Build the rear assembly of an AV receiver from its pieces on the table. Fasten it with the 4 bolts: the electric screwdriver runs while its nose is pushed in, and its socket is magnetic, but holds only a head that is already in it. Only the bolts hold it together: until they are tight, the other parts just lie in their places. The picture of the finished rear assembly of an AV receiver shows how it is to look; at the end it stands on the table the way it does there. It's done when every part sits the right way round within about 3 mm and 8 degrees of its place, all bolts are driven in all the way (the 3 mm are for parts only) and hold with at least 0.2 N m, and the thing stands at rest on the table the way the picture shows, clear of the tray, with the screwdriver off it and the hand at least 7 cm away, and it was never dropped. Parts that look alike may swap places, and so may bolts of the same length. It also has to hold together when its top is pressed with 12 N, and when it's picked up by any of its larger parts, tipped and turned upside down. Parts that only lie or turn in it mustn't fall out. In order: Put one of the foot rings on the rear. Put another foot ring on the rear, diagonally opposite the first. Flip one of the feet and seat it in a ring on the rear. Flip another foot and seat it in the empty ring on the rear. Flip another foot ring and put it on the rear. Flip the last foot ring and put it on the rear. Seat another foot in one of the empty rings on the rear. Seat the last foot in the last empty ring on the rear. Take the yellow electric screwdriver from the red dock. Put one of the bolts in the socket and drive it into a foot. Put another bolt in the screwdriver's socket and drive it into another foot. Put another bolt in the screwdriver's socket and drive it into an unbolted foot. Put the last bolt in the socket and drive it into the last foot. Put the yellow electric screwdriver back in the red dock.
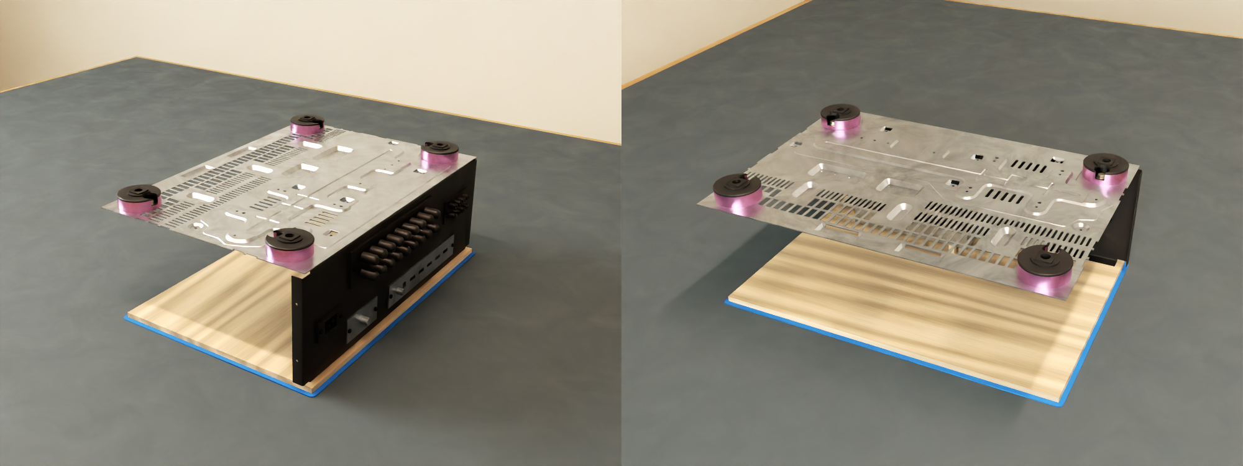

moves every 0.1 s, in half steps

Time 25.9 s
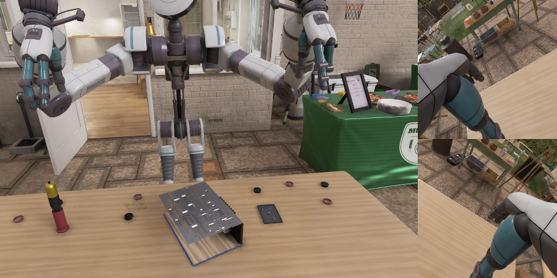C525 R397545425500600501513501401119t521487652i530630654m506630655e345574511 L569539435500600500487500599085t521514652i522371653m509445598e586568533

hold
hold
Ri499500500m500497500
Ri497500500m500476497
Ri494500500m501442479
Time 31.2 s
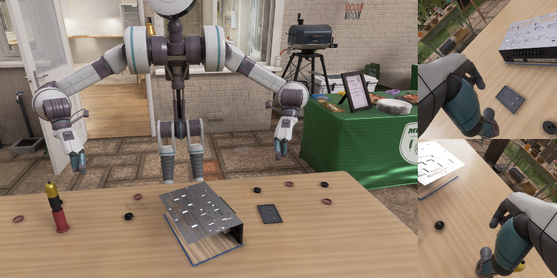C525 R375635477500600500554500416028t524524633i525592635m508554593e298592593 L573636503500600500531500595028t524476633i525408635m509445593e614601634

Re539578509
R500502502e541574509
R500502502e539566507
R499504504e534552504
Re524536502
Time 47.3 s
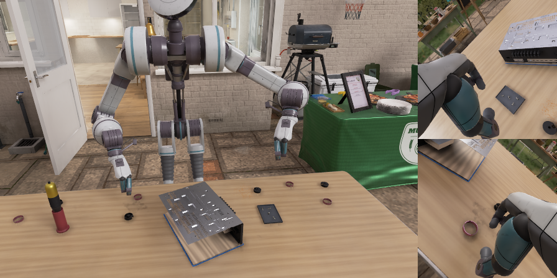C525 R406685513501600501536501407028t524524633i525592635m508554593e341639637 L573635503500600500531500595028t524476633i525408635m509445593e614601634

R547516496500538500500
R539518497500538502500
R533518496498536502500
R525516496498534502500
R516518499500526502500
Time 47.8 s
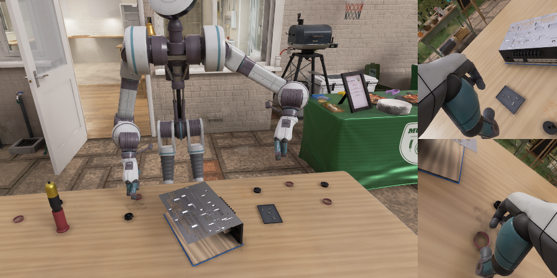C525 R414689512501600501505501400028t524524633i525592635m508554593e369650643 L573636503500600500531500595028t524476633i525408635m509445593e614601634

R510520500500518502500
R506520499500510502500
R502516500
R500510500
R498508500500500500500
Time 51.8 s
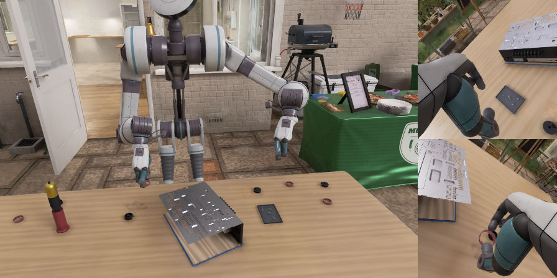C525 R430665499500600500496500400016t524533633i526583635m508556578e380658617 L573636503500600500531500595028t524476633i525408635m509445593e614601634

R577458434e522504374
R579468431500502498500e528498377
R575476434500502500500e513490380
R569484443e521490402
R553490454500502500500e523490429
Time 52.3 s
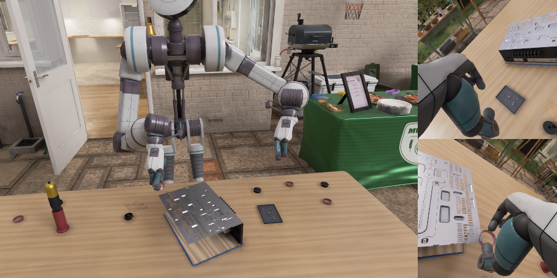C525 R450657482499600500494500400016t524533633i526583635m508556578e385658587 L573636502500600500531500595028t524476633i525408635m509445593e614601634

R538496468e516492454
R522498481
R509500494e496496487
hold
hold
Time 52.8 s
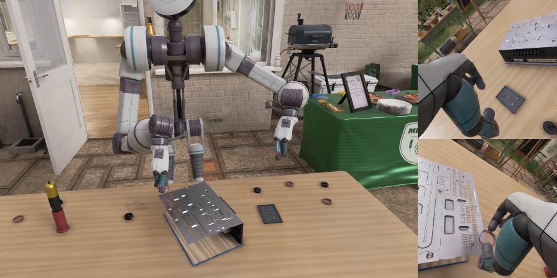C525 R454657479499600501493501400016t524533633i526583635m508556578e387656580 L573636503500600500531500595028t524476633i525408635m509445593e614601634

hold
hold
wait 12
R500502500500500498500
R500506498
R500512498499500494500
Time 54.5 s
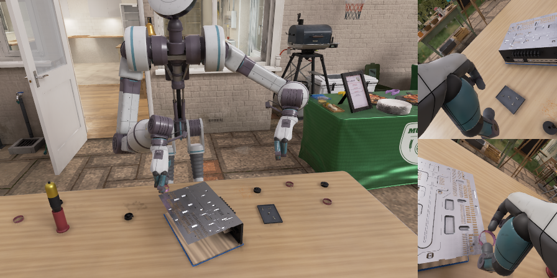C525 R454658479501600501493501400016t524533633i526583635m508556578e387656580 L573636503500600500531500595028t524476633i525408635m509445593e614601634

R500516500499500492500
R500522502499500492500
R500522500499500492500
R500524500499498494500
R498522500499498496500
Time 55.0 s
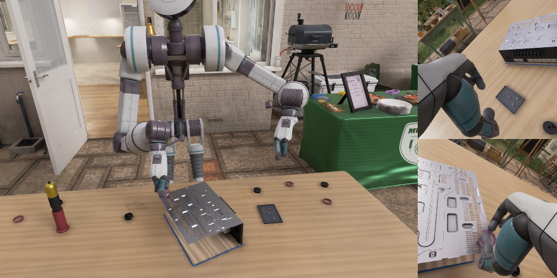C525 R454663479507600500494501400016t524533633i526583635m508556578e386657585 L573636503500600500531500595028t524476633i525408635m509445593e614601634

R498520500498500498500
R498516500
R500512500
R502506500
R502504500
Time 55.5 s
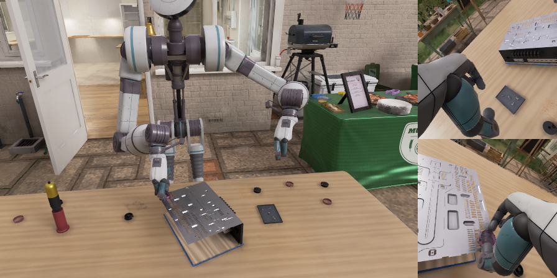C525 R454666479508600500494500400016t524533633i526583635m508556578e385658588 L573636503500600500531500595028t524476633i525408635m509445593e614601634

Ri501494498
Rt500503499i500497499
Rt500499500i500501500
hold
hold
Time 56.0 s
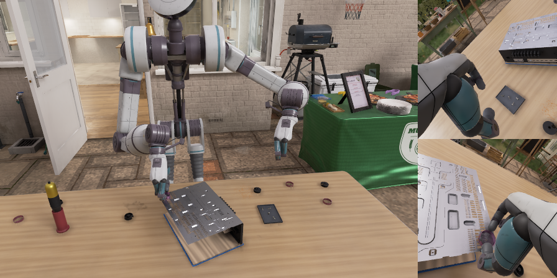C525 R454666479508600500494500400017t524533633i526584635m508556578e385658588 L573636503500600500531500595028t524476633i525408635m509445593e614601634

Rt500497500i500503500m500499503
Rt500494500i499506500m500498508
Rt500492501i499508500m500498509
Rt500494500m500499509
Rm500500507
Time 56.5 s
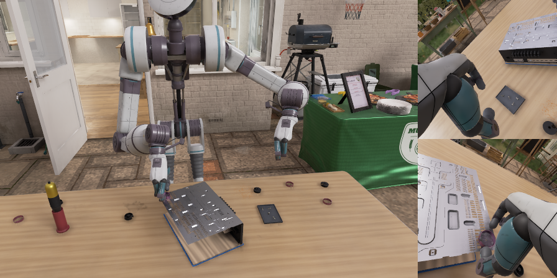C525 R454666479508600500494500400028t524524634i525592635m508554589e385658588 L573636503500600500531500595028t524476633i525408635m509445593e614601634

hold
hold
Rm500500501
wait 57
R500496500
R500492500
R498482500
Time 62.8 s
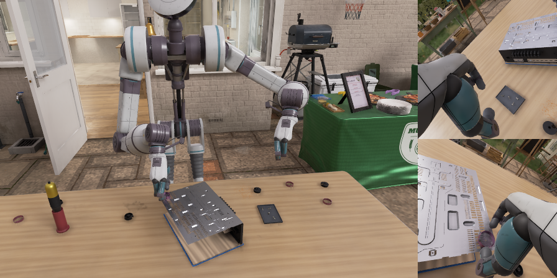C525 R454665479508600500493500400029t524524633i525592635m508554592e385658588 L573636503500600500531500595028t524476633i525408635m509445593e614601634

R494472499
R484456499500498500500
R471444501502496500500
R453434500502494500500e465486469
R435428499500492502500
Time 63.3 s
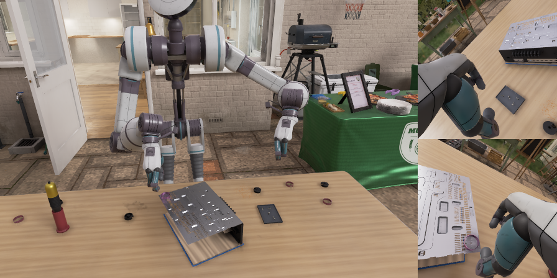C525 R447652479508600500496500400029t524524633i525592635m508554592e382656583 L573636503500600500531500595028t524476633i525408635m509445593e614601634

R419430500500492502500
R409432500502492500500
R403438499502492500500
R399444498502490502500
R394454500502490502500
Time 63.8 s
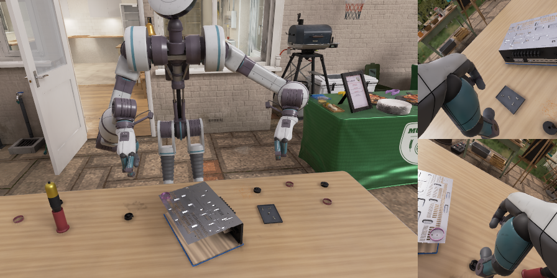C525 R427638479507600500504500400029t524524633i525592635m508554592e366650579 L573636503500600500531500595028t524476633i525408635m509445593e614601634

R392458499502492502500
R391466499500492502500
R388470501500492502500
R386478500502492500500
R386480500502492500500
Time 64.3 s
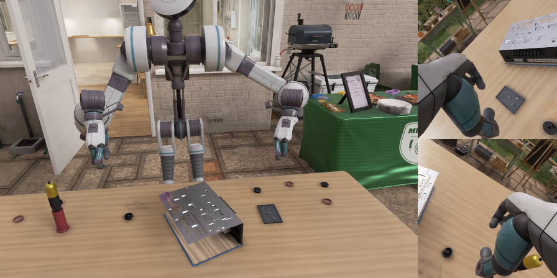C525 R396629479506600501512501401029t524524633i525593635m508554592e348643584 L573635503500600500531500595028t524476633i525408635m509445593e614601634

R386488500500492502500
R386492500500492502500
R386500500500492502500e452474540
R386504500500492502500
R384510500500492502500
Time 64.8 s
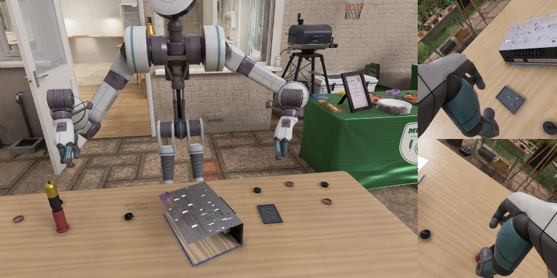C525 R368628479504600501520500402029t524524633i525593635m508554592e334636594 L573636503500600500531500595028t524476633i525408635m509445593e614601634

R384514502500490502500e465478537
R386520502500490502500
R390528501500492502500
R390530501500492502500
R392536501500492502500e482486523
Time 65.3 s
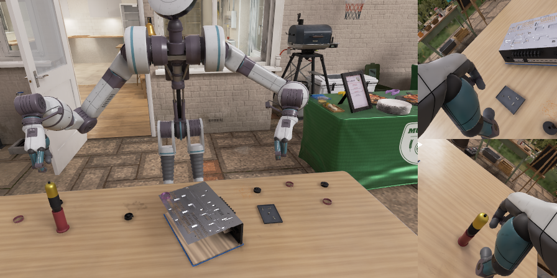C525 R342633479504600501527500404029t524524633i525593635m508554592e326631603 L573635503500600500531500595028t524476633i525408635m509445593e614601634

R394544502500492502500
R396550500500492502500
R398556502500492502500
R402560503499492504500
R408568504499492504500e495494503
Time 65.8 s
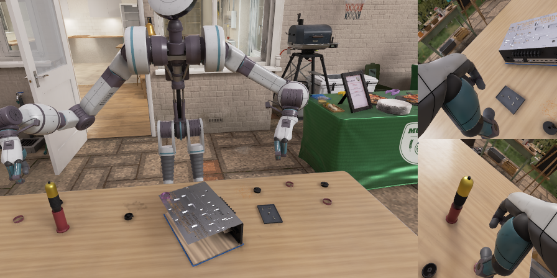C525 R316646480503600501534500406029t524524633i525593635m508554592e323628607 L573636503500600500531500595028t524476633i525408635m509445593e614601634

R411568500499492504500
R415574499500492502500
R419580500500492502500
R425584501500492502500
R431588502499492504500
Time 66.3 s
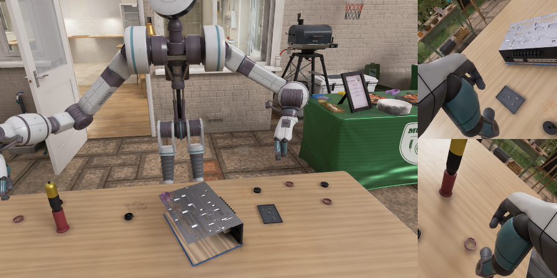C525 R293667480502600501542500409029t524524633i525593635m508554592e321626604 L573636503500600500531500595028t524476633i525408635m509445593e614601634

R441586502499492504500
R451578502499492504500
R464560500
R476542500500498502500
R488522500
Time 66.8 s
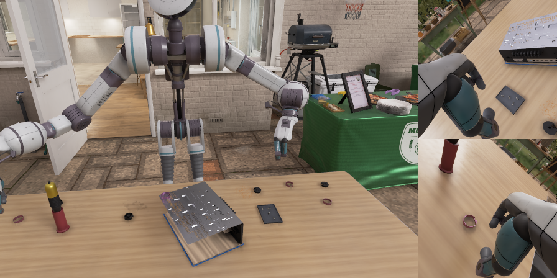C525 R283682480501600501546500411029t524524633i525593635m508554592e321626598 L573635503500600500531500595028t524476633i525408635m509445593e614601634

hold
hold
hold
hold
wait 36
R502502498500498500500
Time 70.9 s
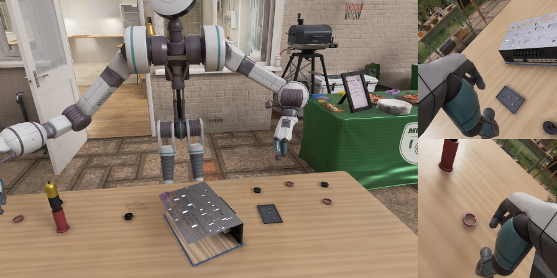C525 R283683480500600501546501411029t524524633i525592635m508554592e321626598 L573636503500600500531500595028t524476633i525408635m509445593e614601634

R507502497500496500500
R515504495500494500500
R528506493500490500500
R539510489500484500500
R547512486498478500500
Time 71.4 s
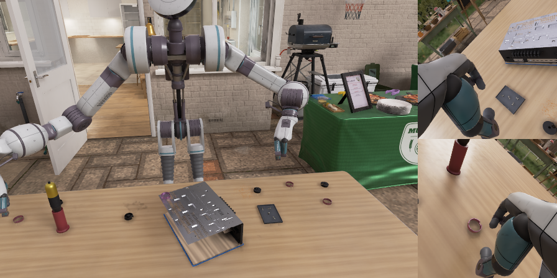C525 R289685478500600501554501416029t524524633i525593635m508554592e322626597 L573636503500600500531500595028t524476633i525408635m509445593e614601634

R551516485498476500500
R549522486500474500500
R541524487500476498500
R526524490500480498500
R515524495500486498500
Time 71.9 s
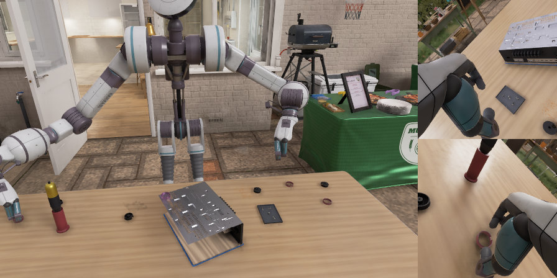C525 R298690475500600500569500427029t524524633i525593635m508554592e324627592 L573636503500600500531500595028t524476633i525408635m509445593e614601634

R507520497500492500500
R502514498
R500510500
R500506500
hold
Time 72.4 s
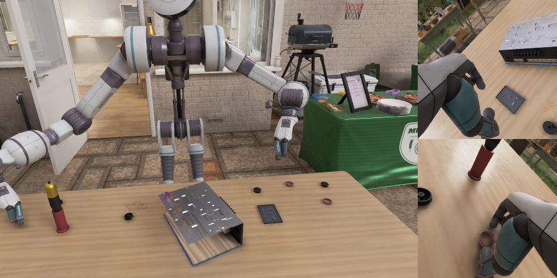C525 R299693475500600500571500430029t524524633i525592635m508554592e325628590 L573636503500600500531500595028t524476633i525408635m509445593e614601634

hold
Rt500503500i500496500
Rt500507500i501493500
Rt500510500i501490500
Rt500504500i501495500
Rt500501500i500496500
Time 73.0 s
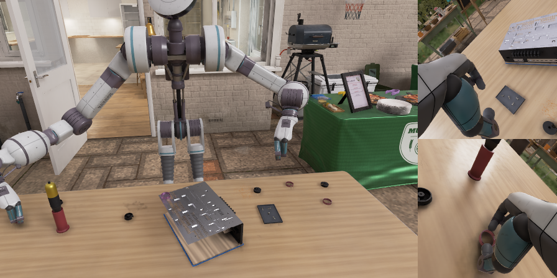C525 R299693475500600500571500430017t524532634i525584635m508554592e325628590 L573636503500600500531500595028t524476633i525408635m509445593e614601634

Rt500497499i500499499
Rt500499499i500497499m500500498
Rm500500496
Rt501503499i501496499
Rt501504499i501496499m500500496
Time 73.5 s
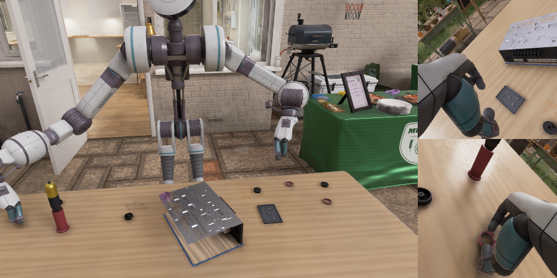C525 R299693475500600500571500430017t524530633i526581635m508554589e325628590 L573636503500600500531500595028t524476633i525408635m509445593e614601634

Rm500500496
Rt500504499i501495499m500500496
Rt500504498i501494498m500500496
Rt500505498i501493498m500500496
hold
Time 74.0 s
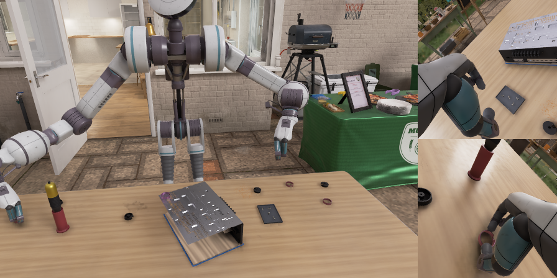C525 R299693475500600500571500430016t525532634i526582635m508554583e325627590 L573636503500600500531500595028t524476633i525408635m509445593e614601634

Ri501492497m500501497
hold
R500500500m500501498
R502496500i501493497
R504482499m500501499
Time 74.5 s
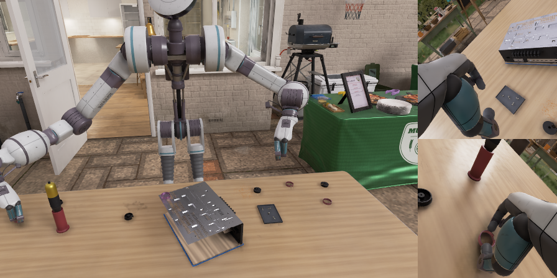C525 R299692475500600500571500430016t525532634i526582635m509555579e325627590 L573636503500600500531500595028t524476633i525408635m509445593e614601634

R511464498500502500500
R519442497500504500500
R531428497500506500500e497502520
R540412493500508500500
R550406491500510498500
